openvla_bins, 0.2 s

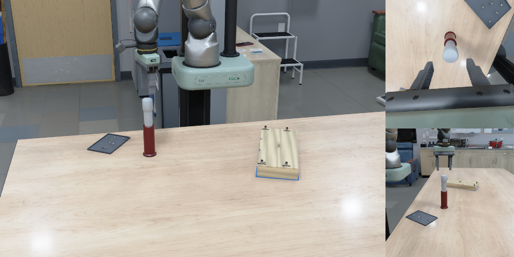R -147 -136 1655, 0 92 39, -42 -35 83, 60. Base. Camera 771, 0 -92 -39

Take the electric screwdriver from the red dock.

124 131 131 128 128 128 140 128 128 128
